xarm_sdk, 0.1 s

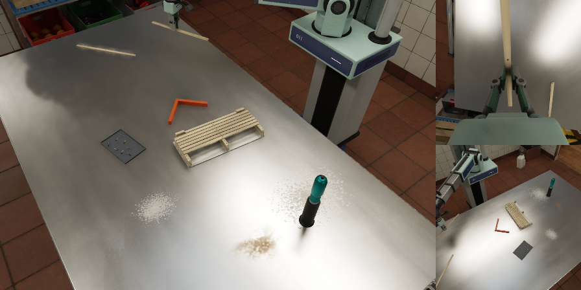R 488 -533 102, 0 -1 -100, 91 42 0, 11. Base. Camera 1202 821 987, -38 -54 -75, -82 58 0
arm.set_servo_cartesian([488.3, -532.5, 102.4, 180.0, 0.6, 115.0])
arm.set_gripper_position(94)
base.move(0.0, 0.0, 0.0)

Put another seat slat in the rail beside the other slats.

arm.set_servo_cartesian([503.0, -496.3, 143.4, 178.0, 0.2, 121.0])
arm.set_gripper_position(60)
